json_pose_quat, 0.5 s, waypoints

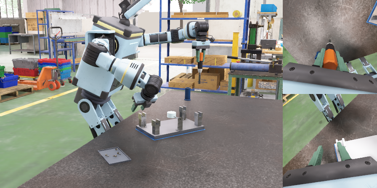R 312 -453 128, -50 49 -71, 70 71 0, 45. L 562 120 316, 1 -1 -100, -69 -73 0, 30. Base. Camera 747 -1935 558, -26 94 -22, 96 27 0
{"right": {"position": [0.312, -0.453, 0.128], "rotation": [0.354, -0.352, -0.855, -0.143], "gripper": 0.045}, "left": {"position": [0.562, 0.120, 0.316], "rotation": [0.002, 0.929, -0.370, 0.004], "gripper": 0.030}, "base": [0.000, 0.000, 0.000]}

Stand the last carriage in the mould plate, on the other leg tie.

{"right": {"position": [0.312, -0.454, 0.128], "rotation": [0.354, -0.351, -0.855, -0.144]}, "left": {"position": [0.562, 0.119, 0.317], "gripper": 0.000}, "base": [-0.020, -0.058, 0.000]}
